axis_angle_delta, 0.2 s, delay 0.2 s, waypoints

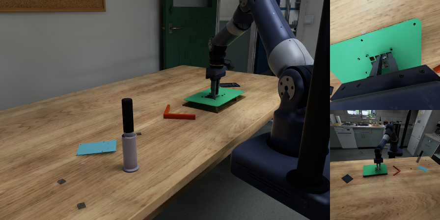R 595 -197 59, 1 1 -100, -32 95 0, 21. Base. Camera -328 726 417, 78 -54 -33, -57 -82 -1

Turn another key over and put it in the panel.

position: -0.6 2.6 2.1; rotation: 0.29 -0.63 0.72 4.1; gripper: 5.0
base: 0.0 0.0 0.0
